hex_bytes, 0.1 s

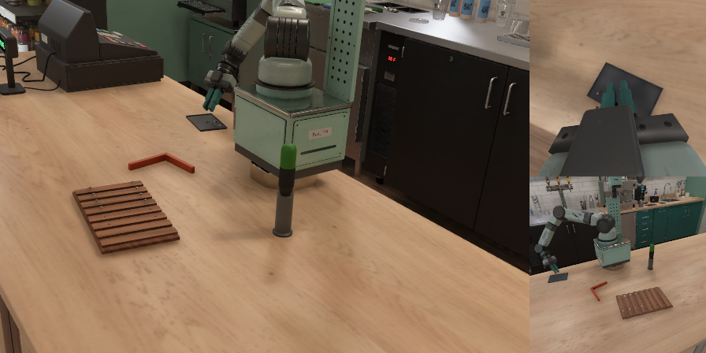R -150 676 2042, -34 71 -62, -88 0 48, 10. Camera 736, 2 41 91, 100 -6 0

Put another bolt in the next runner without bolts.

7C87FF83B7FE8647FFE51
